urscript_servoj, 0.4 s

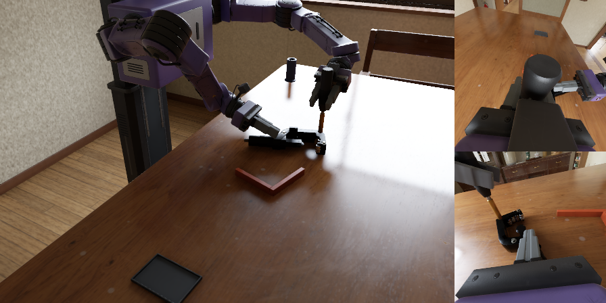R joints 110 25 37 130 -142 -100 -14, 503 -112 54, 94 3 -35, 3 -100 1, 0. L joints 90 23 79 64 -3 -59 -68, 609 -46 145, -3 -91 -42, -100 4 -1, 36. Torso joints 639. Camera 880 -1028 600, -43 73 -53, 87 50 -1
servoj([1.9274, 0.4302, 0.6528, 2.2687, -2.4818, -1.7379, -0.2490]) # right
rq_move(255) # right
servoj([1.5677, 0.4101, 1.3717, 1.1244, -0.0489, -1.0275, -1.1823]) # left
rq_move(157) # left
set_torso([0.639])

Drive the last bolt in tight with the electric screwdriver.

servoj([1.9262, 0.4270, 0.6457, 2.2581, -2.4794, -1.7011, -0.2618]) # right
servoj([1.5540, 0.3938, 1.3728, 1.0961, -0.0429, -1.0413, -1.1867]) # left
rq_move(184) # left
